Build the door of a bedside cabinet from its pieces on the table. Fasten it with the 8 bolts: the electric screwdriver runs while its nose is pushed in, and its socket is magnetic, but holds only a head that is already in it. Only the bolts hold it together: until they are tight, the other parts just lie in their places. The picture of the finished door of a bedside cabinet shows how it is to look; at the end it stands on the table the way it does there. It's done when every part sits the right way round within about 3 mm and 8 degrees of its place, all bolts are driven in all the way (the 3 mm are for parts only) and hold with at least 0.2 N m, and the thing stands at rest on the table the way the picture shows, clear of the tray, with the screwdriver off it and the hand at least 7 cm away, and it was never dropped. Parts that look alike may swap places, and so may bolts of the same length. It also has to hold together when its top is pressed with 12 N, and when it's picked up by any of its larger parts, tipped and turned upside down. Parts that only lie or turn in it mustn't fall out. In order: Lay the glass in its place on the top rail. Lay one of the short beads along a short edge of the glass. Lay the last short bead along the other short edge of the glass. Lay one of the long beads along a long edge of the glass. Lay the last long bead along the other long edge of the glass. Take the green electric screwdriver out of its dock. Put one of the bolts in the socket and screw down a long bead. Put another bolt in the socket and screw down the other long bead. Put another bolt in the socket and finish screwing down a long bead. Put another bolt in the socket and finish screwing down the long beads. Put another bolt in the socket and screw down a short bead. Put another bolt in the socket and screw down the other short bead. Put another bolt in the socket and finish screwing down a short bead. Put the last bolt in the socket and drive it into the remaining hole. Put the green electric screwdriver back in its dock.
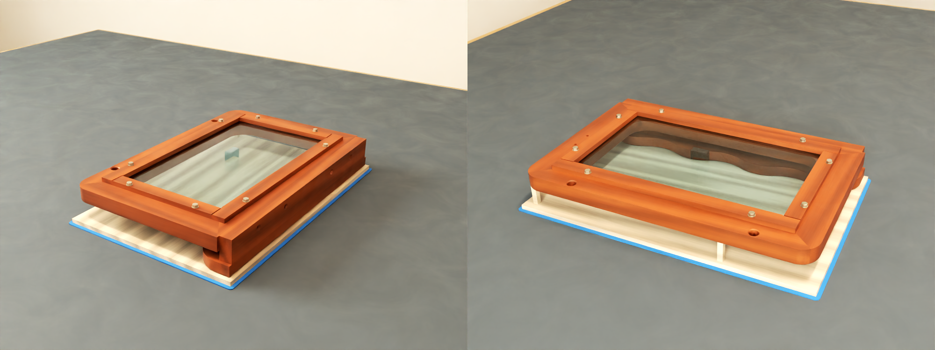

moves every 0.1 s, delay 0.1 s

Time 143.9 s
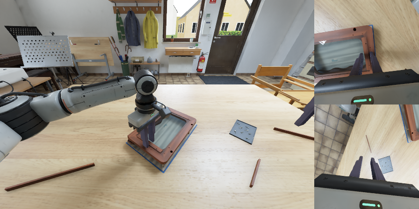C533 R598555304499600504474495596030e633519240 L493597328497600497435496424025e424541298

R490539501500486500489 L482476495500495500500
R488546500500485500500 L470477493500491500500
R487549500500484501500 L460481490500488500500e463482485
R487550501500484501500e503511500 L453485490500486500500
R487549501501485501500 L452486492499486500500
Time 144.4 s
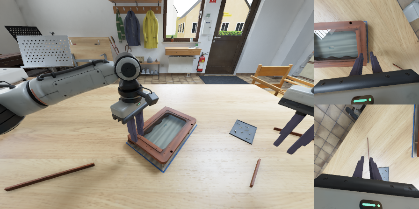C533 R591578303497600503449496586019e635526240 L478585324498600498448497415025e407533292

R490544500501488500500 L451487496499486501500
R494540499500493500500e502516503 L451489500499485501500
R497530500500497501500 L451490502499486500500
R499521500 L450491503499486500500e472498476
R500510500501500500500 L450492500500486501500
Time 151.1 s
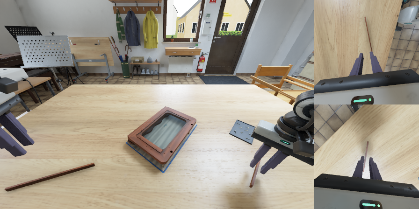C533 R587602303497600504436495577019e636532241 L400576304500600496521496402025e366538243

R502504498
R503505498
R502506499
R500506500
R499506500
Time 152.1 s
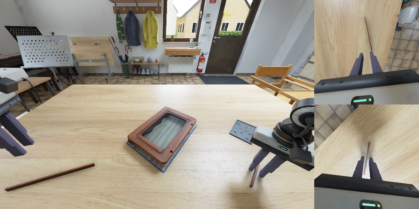C533 R588608302497600504436495577019e636534240 L400576304500600496521496402025e366538243

R502501498
R502499498
R502498498
R503497497
R503497497
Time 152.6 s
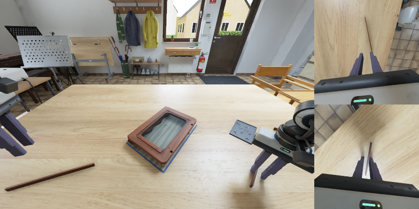C533 R589608301496600504436495577019e637535238 L400576304500600496521496402025e366538243

R503498497
R503498496
R502499497500500500515
hold
R500501501
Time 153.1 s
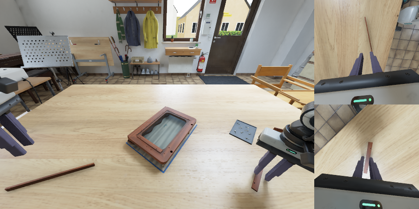C533 R590607299496600504436495577020e637537236 L400576304500600496521496402025e366538243

R499502502
R498502502
R498502502
R499503501
R500504500
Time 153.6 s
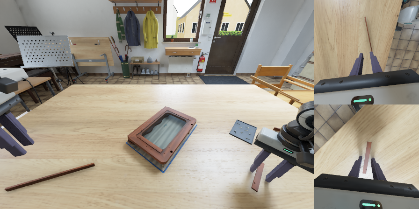C533 R590608300497600504436495577034e637536238 L400576304500600496521496402025e366538243

R500504500
R500504500
R500503500
R500503500
R500503500
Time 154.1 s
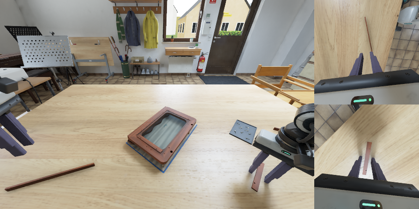C533 R590610300497600504436495577034e637536238 L400576304500600496521496402025e366538243

R500500500
hold
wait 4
R500500500500500500477
hold
hold
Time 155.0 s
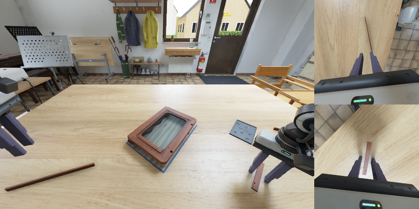C533 R590610300497600504436495577022e637536238 L400576304500600496521496402025e366538243

hold
hold
hold
R500500500500500500496
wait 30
R500499500
R499492500
R499483500
R500475500
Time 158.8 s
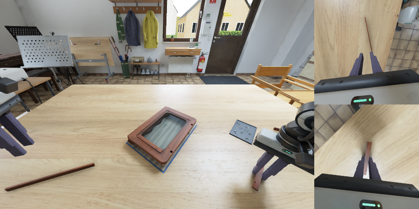C533 R590606300497600504436495577015e637536238 L400576304500600496521496402025e366538243

R501470500499501500500
R504470501499505500500
R509472502500511500500
R519477504500523500500
R528483505500534500500
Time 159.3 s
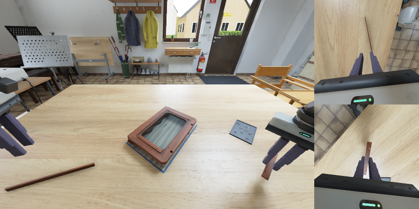C533 R595590302497600504453495588015e637534236 L400576304500600496521496402025e366538243

R534487506500541499500
R537489506500546499500
R537491505500547500500
R536492503500547500500
R535493501500547499500
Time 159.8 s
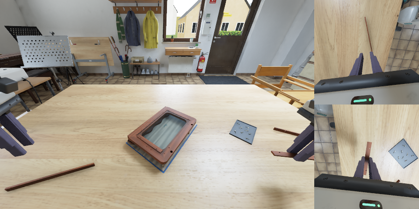C533 R617584307500600505537495593015e638537232 L400576304500600496521496402025e366538243

R533494500500547499500
R533497500499547499500
R534499502500546499500
R531500503500541499500
R526501503500534499500
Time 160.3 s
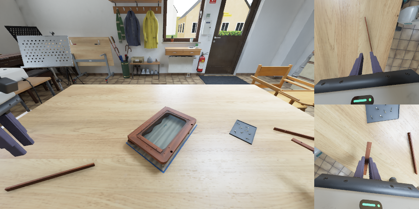C533 R639583306504600502595496531015e638538231 L400576304500600496521496402025e366538243

R518501502500524499500
R511501501500514499500
R505500500500506500500
hold
hold
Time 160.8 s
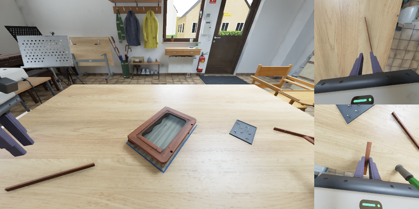C533 R645583306504600500600496506015e638538232 L400576304500600496521496402025e366538243

hold
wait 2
R499500501 L499500499 B500500504
R496500506500499500500 L497500496500499500500 B500500512
R491500513500498500500 L492500491500497500500 B500500524
R487500519500496499500 L487500487500496500500 B500500535
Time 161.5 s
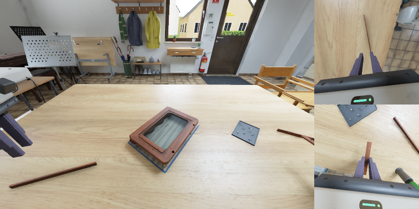C533 R643583309504600500600496508015e638537234 L399576302500600496523496403025e365539241

R484500521500495499500 L486500484500496500500 B500500545
R484500521501496500500 L487500483500496500500 B500500554
R485500519501496500500 L488500484500496500500 B500500561
R486499516500496500500 L489500486500496500500 B500500567
R488499514500497500500 L491500489500497500500 B500500572
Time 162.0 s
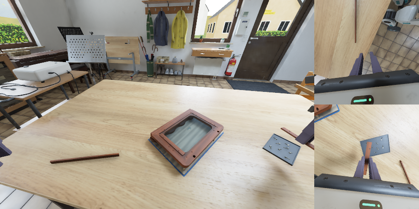C533 R635583320505600500599495516015e635532244 L391576294500600497531497405025e363540230

R491500512501498500500 L493500491500497500500 B500500575
R493500508501498500500 L495500493 B500500576
R496500504 L497500496499499500500 B500500575
B500500573
R502500498 L501500502 B500500569
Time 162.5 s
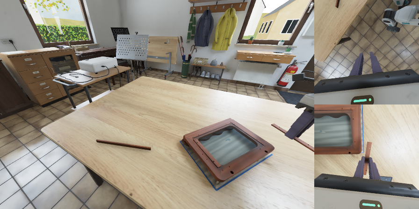C533 R632583324504600501598495519015e634531248 L389576291500600496534496406025e363541226

R505500495501501500500 L503500504500501500500 B500500564
R508500492501502500500 L505500507500502500500 B500500557
R510500488500503500500 L508500510500503500500 B500500548
R512500485500503500500 L510500512500504500500 B500500539
R514500482500504500500 L511500514500504500500 B500500529
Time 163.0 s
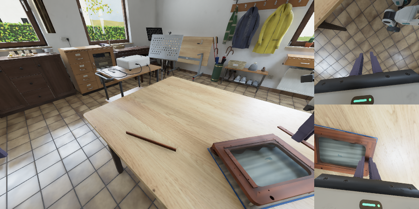C533 R636583318505600501599495515015e636533242 L392576295500600496529496405025e364540232

R515500480500504500500 L512500516500504500500 B500500518
R517500479500505500500 L514500517500504501500
R516500479499505501500 L514500516500504501500
R512500483499503501500 L512500512500504500500
R507500490500502500500 L506500507
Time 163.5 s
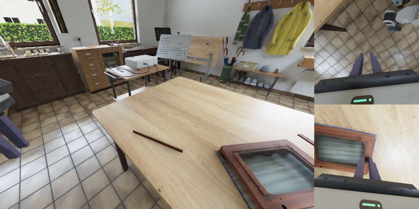C533 R644583307504600501600496507015e638538233 L400576303499600496522496403025e366539243

L502500503
hold
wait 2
R500500499 L500500500
hold
R500500500
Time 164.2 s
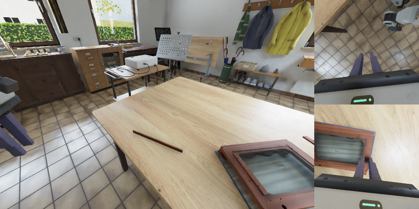C533 R645583306504600501600496506015e638538232 L400576304500600496522496402025e366539243

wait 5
R499502500
R497507500
R494516499
R492525499
R493526499
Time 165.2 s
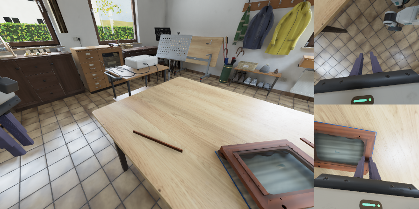C533 R643588306505600501600495506015e639540230 L400576304500600496522496402025e366539243

R496520500
R499512500
R500506500
hold
hold
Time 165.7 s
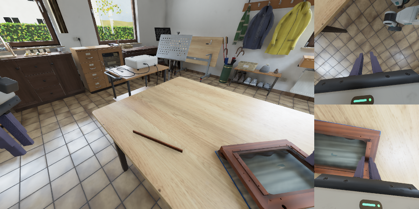C533 R642596306504600501600496506015e639541229 L400576304500600496522496402025e366539243

R500499500
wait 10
R500501500
R500502500
R501503500
R501504500
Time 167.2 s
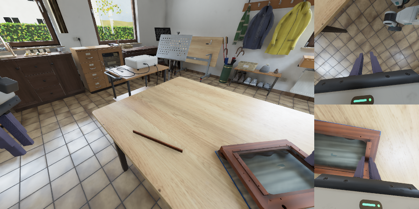C533 R642597306504600501600496506015e639541229 L400576304500600496522496402025e366539243

R500503500
R500502500
R500502500
hold
R499501500
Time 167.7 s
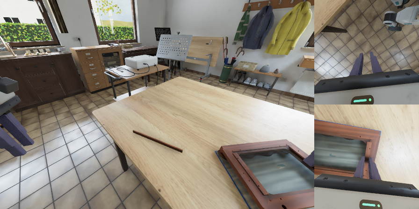C533 R642598306504600501600496506015e639541229 L400576304500600496522496402025e366539243

R499502500
R500502500
R500503500
R500500500
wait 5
R500500500500500500515
R500499500500500500510
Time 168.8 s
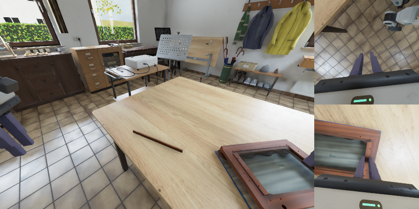C533 R642598306504600501600496506015e639541229 L400576304500600496522496402025e366539243

hold
hold
hold
hold
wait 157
R500498500
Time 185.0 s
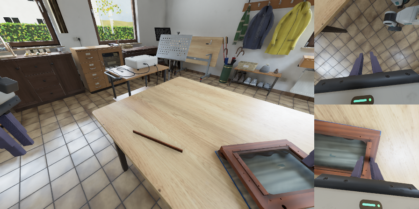C533 R642598306504600501600496506025e639541229 L400576304500600496522496402025e366539243

R500491500
R496483501
R484481504500497500500
R471482507500494500500
R459487510500492500500
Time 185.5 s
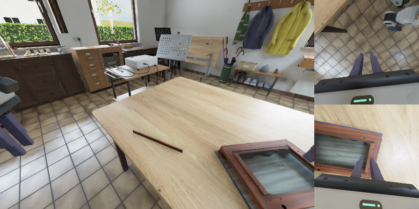C533 R635590308504600501599495510025e638539232 L400576304500600496522496402025e366539243

R452493512500491500503
R450496514499490500500
R450497515499489500495
R449498516500489501500e490486529
R449498516500490501491
